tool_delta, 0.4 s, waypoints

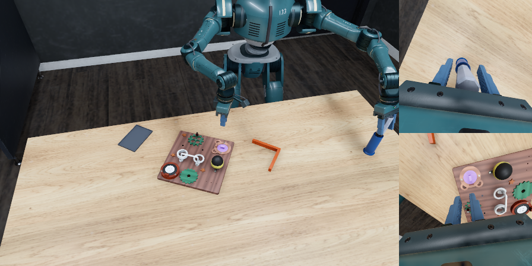R 95 881 930, 0 100 0, -29 0 -96, 18. L 759 891 889, 16 94 -30, -88 0 -47, 52. Base. Camera 1044, 0 72 70, 100 1 0

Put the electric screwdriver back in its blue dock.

R500500500 L516499453 B500500500
